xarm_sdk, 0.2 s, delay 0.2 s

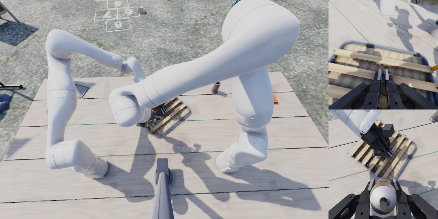R 249 55 205, 41 -12 -90, -26 -96 0, 38. L 373 -9 48, -53 -53 -66, -76 65 8, 6. Camera -92 -3 811, 52 -2 -85, -4 -100 0
right.set_servo_cartesian([248.6, 54.7, 205.2, 179.8, -25.5, -15.3])
right.set_gripper_position(375)
left.set_servo_cartesian([372.9, -9.1, 48.5, 173.2, -48.2, -125.7])
left.set_gripper_position(64)

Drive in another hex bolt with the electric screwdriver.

right.set_servo_cartesian([249.5, 56.6, 206.2, 179.9, -25.7, -15.4])
right.set_gripper_position(276)
left.set_servo_cartesian([372.7, -8.2, 42.8, 172.8, -47.7, -125.3])
left.set_gripper_position(83)
